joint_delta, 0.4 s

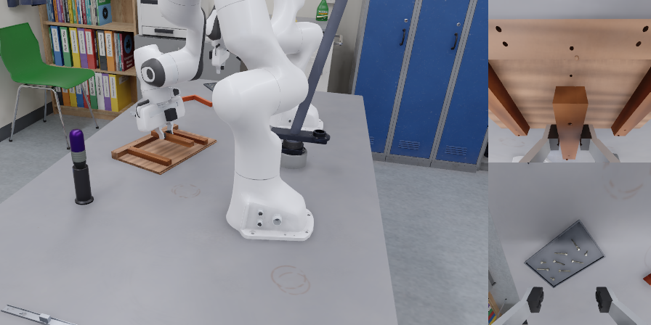R joints -45 17 0 136 0 27 -46, 415 -718 100, 0 0 -100, 0 100 0, 60. L joints 35 25 7 128 4 41 19, 418 25 59, -25 9 -97, -33 -94 0, 22. Camera -71 1325 632, 15 -89 -44, -98 -19 5

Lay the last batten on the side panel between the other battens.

R500500500500499499500500 L501511500501499489502478
